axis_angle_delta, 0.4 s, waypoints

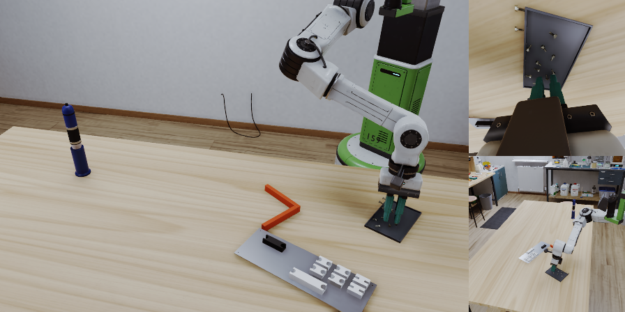R 683 435 33, 15 9 -99, -51 86 0, 15. Base. Camera 1517 776 721, -56 -64 -53, -75 66 0

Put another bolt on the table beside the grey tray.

position: 1.1 0.7 -1.0; rotation: -0.02 -0.63 0.78 0.4
